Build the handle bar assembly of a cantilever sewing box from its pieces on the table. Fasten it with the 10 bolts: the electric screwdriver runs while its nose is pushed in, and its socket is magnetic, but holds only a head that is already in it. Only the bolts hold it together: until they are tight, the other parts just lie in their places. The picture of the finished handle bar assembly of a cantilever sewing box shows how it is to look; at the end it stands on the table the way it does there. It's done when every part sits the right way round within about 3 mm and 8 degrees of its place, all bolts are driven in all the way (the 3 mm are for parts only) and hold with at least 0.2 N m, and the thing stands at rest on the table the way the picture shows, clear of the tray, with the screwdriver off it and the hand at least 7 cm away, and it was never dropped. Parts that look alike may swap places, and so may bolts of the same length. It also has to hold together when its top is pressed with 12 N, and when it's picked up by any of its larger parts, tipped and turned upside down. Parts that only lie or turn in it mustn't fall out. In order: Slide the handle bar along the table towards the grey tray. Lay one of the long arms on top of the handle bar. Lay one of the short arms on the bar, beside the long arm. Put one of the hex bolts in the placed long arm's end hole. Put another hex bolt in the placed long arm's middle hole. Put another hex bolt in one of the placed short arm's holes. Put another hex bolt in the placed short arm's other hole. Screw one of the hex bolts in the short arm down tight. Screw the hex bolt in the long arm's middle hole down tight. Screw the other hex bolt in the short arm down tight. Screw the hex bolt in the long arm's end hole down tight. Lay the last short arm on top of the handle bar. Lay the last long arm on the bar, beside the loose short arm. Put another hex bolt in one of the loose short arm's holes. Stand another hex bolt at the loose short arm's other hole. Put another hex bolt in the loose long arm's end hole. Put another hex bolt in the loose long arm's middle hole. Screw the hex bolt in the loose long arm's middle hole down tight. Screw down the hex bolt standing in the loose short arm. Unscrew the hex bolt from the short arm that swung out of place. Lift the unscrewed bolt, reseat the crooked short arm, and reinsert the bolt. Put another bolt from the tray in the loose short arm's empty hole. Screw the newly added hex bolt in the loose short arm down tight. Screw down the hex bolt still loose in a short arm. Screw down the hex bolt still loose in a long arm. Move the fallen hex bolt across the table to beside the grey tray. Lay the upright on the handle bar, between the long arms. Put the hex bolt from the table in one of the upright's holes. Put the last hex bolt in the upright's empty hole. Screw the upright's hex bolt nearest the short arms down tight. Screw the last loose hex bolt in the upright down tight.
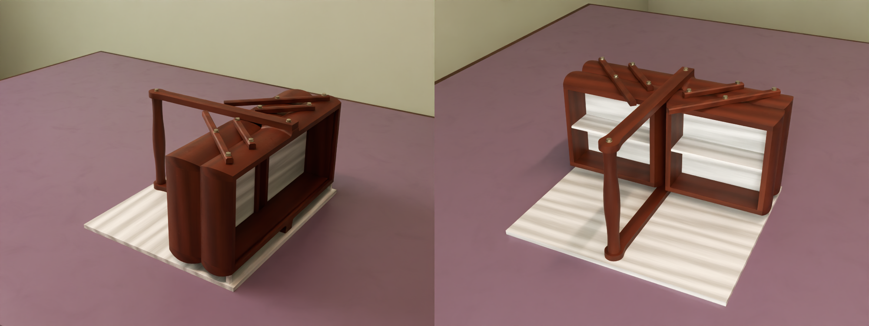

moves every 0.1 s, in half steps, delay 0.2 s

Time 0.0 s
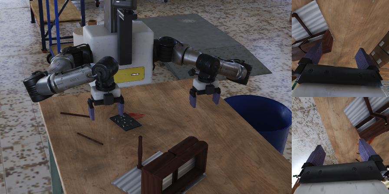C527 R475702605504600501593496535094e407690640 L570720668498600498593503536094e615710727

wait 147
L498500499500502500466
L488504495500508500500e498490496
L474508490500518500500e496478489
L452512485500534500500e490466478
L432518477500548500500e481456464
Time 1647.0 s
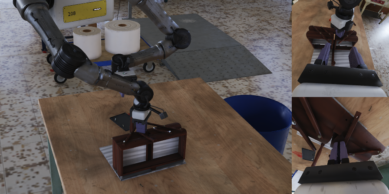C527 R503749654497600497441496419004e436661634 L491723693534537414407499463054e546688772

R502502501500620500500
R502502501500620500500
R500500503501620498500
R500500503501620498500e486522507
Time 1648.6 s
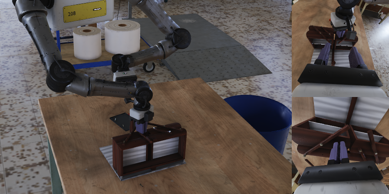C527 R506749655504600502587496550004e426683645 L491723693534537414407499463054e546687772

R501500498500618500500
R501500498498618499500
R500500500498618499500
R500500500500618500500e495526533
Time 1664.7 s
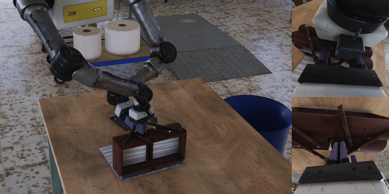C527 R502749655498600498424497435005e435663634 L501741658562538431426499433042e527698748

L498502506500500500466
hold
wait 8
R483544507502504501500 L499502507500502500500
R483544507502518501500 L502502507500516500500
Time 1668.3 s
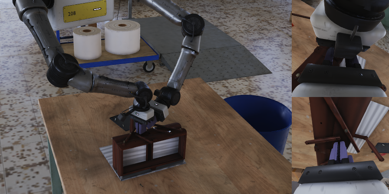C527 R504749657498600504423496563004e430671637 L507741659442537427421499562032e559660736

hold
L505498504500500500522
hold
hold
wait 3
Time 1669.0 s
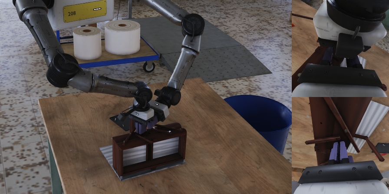C527 R504749657499600503422497563004e430671637 L508740659443537427421500562046e559659736

hold
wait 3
R486540504 L499500507
R488536505 L504496514
R490530505 L514490523
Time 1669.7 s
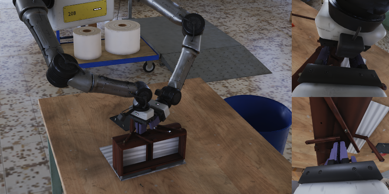C527 R504749657499600503422497563004e430671637 L508740659442537427421500562054e559659736

R492524503 L522484533
R495516503500502503500 L528482538
R497510503 L528480541
R500504503500502503514 L526478537
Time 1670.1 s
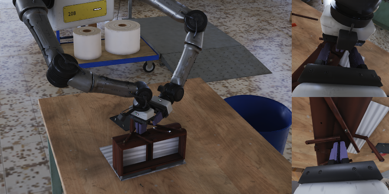C527 R504749657498600503423497563004e430671637 L513736666443537427421500562054e563655741

R500498503499500502507 L525480532
R500494503 L520486523
R502490501 L512492516
L506496508
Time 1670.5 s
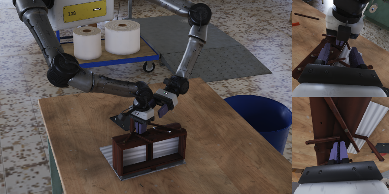C527 R504748658498600503422496563017e430671637 L518732672443537427421499562054e567650747

R500500497
hold
hold
hold
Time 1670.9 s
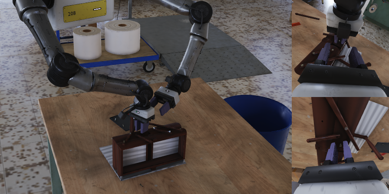C527 R504748657498600503423496563018e431671637 L519732672442537427421500562054e568649748

hold
hold
hold
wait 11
R500498500 L500500503500498500500
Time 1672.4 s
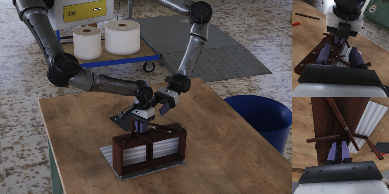C527 R504748657497600503423496563011e431671637 L519732672442537427421499562054e568649748

R500488500 L498494511500490500500
R500480500500494500506 L493490523499482502500
R500482500500478500500 L490484536499474502500
R500488500500462500500 L489478546500468500500
R502494501502454501500e508482491 L487478548500466500500e481548622
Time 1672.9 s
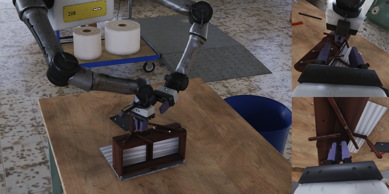C527 R504745657497600503420496560011e430669635 L517730676450536422416499554054e568654761

R502498501502452501500 L484482539500468500500
R501500498500452500500 L482484527500472500500
R500502500498450499500 L480486525500472500500e489514530
R502502501500440500500 L469488523498464499500
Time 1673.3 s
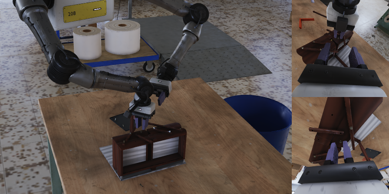C527 R503744657496600502403496525017e432666634 L514726686472537411405499530054e565661781

R502504501500422500500 L450492523498450499500
R498504499500414500500 L436494518500442500500
R497504497500416500500e511482496 L430498516500444500500
R500504500500428500500 L437498511500452500500
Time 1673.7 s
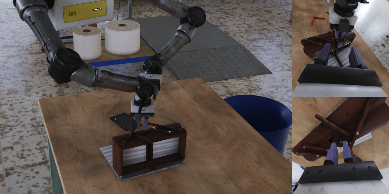C527 R503744656496600500402496479017e433664634 L506724690499537407400499501054e559671781

R502502501500442500500 L449496506500460500500
R499502502500458500500 L465496504500470500500
R500500500500474500500 L480498501500482500500
R503500500500486500500 L493500499500490500500
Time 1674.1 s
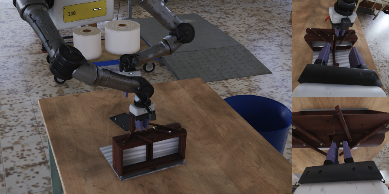C527 R503745655497600498426496433017e435661633 L492723693531538413406499466054e547687776

L500500500
hold
hold
hold
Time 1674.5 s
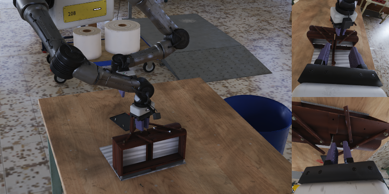C527 R503745655497600497431496428017e435661633 L491723693535538414407499462054e544689775

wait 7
R500502500500482500503
R499504502500448500500
R499506502500424500500
R500506500500414500500
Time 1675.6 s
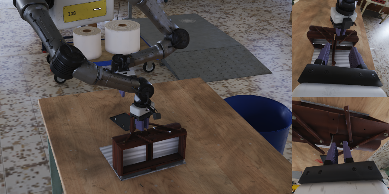C527 R503746655498600497444496417017e436660633 L491723693535538414407499462054e544689775

R501506498500412500503e511484499
R500504497500412500503
R498506499500430500494
R499510502500464500500
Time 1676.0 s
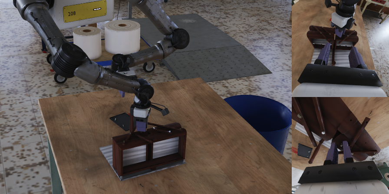C527 R504747654500600496506496400020e438658633 L491723693535538414407499462054e544689775

R499512502
R500510500
hold
hold
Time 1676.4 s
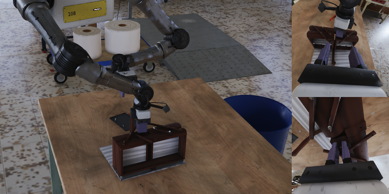C527 R504749654501600496522496403011e438659634 L491723693535538414407499462054e544689775

hold
hold
R500500500500500500488
hold
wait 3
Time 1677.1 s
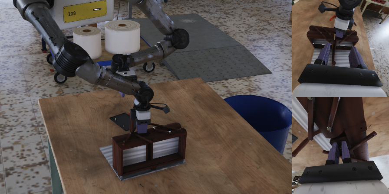C527 R504749653501600496522496403005e438659634 L491723693535538414407499462054e544689775

hold
hold
hold
hold
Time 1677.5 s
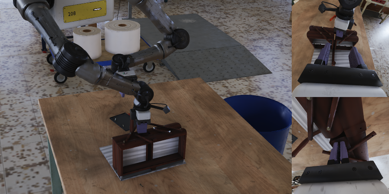C527 R504749653501600496522496403005e438659634 L491723693535538414407499462054e544689775

hold
hold
hold
R499500502502502501500
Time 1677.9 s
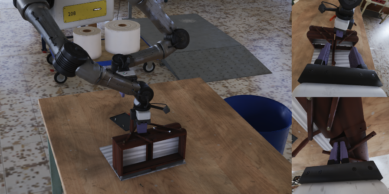C527 R504749653501600496522496403005e438659634 L491723693535538414407499462054e544689775

R500502503502536501500
R500504503500584500500
R500504503500610500500e492514503
R499504504500618500500
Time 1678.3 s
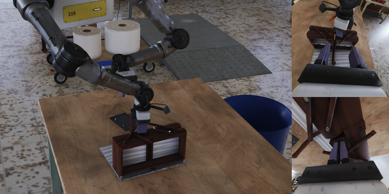C527 R504749654499600496492496400005e437660634 L491723692535538414407499462054e544689775

R499502504500622500500
R499502504501622498500
R500502506501620498500e489520506
R503502505503620500500
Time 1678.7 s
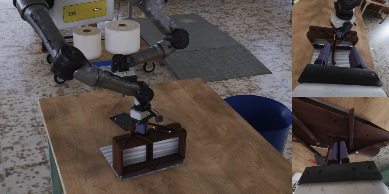C527 R503749654497600497425496434005e435664635 L491723692535538414407499462054e544689775

R503502505503620500500
R505502504501622498500
R505502504500622500500e491522511
R505502504500620500500
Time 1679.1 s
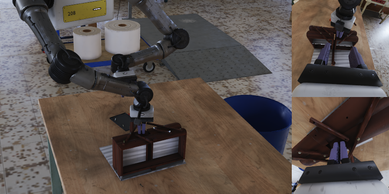C527 R503749657496600502404496529005e432669637 L491723692535538414407499462054e544689775

R504502501500620500500
R504502501501622498500
R503502500501622498500e488524514
R502502501500620500500
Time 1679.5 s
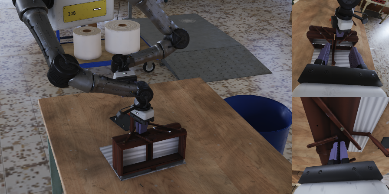C527 R505749657499600504463496593005e429674639 L491723693535538414407499462054e544689775

R499502502500620500500
R497502503500620500500
R499502504500622500500
R500502506501622498500e491526522
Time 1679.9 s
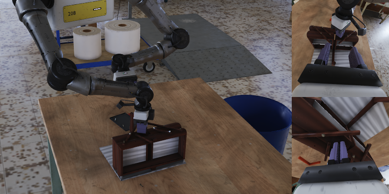C527 R506749656503600503549496587005e427680643 L491723692535538414407499462054e544689775

R500502506501620498500
R503502505501618498500
R503502505501620498500
R505502504501622498500e495528533
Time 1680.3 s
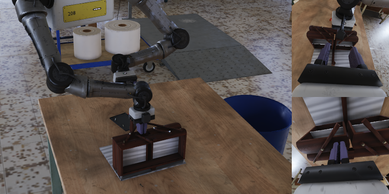C527 R506749654504600500596496527005e425686648 L491723692535538414407499462054e544689775

R505502504501620498500
R504502501501616498515
R504502501501550498505
R504500501500454500500e505488483
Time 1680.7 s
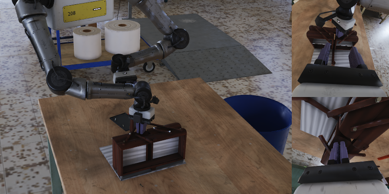C527 R505749653502600497575496434005e423692656 L491723693535538414407499462054e544689775

R503500500500396500500
R500500497500384500500
R500500500501382498500e506470466
R501498498501380498500
